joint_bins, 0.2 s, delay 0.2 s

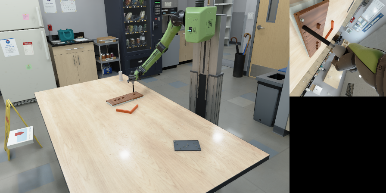R joints -18 40 50 59 -52, 376 -505 152, 91 -42 -5, 42 91 -2, 0, tips 35 63 103, 20 37 69, 6 36 68, -9 32 63. Torso joints 865. Base. Camera 1537 943 778, -63 -66 -40, -71 70 -4

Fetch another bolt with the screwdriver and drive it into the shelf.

119 129 151 102 111 0 128 128 128 128 128 128 128 128 128 128 128 128 128 128 128 128
